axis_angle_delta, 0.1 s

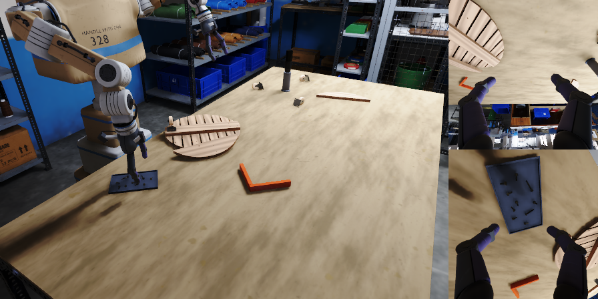R 492 -349 68, -4 23 -97, -42 88 22, 85, tips 0 -51 147, 0 50 147. L 435 272 261, 42 1 -91, 0 100 1, 99, tips 0 58 146, 0 -58 147. Base. Camera 1091 -941 606, -40 76 -51, 89 46 0

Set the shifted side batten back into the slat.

right position: 0.0 0.1 0.0; rotation: -0.98 0.12 0.16 0.1; gripper: 8.5; thumb: 0.0 0.0 0.0; index: 0.0 0.0 0.0
left position: 0.0 0.1 0.0; rotation: -0.98 -0.05 -0.17 0.1; gripper: 9.9; thumb: 0.0 0.0 0.0; index: 0.0 0.0 0.0
base: 0.0 0.0 5.0
